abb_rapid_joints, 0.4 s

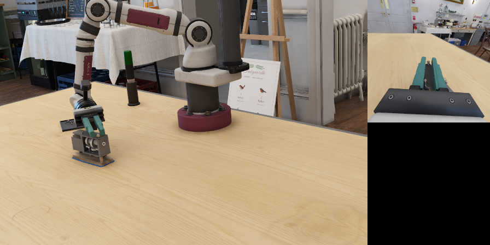R joints 35 65 102 45 104 -19, 401 11 92, 38 92 -12, 92 -39 -2, 15. Camera 1064 1154 505, -62 -73 -30, -74 66 -9
MoveAbsJ [34.5,65.1,102.5,44.5,103.5,-19.3], vmax, fine, tool0;
g_MoveTo 15.2;

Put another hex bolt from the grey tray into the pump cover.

MoveAbsJ [39.0,58.3,100.1,32.0,102.3,-19.9], vmax, fine, tool0;
g_MoveTo 18.2;
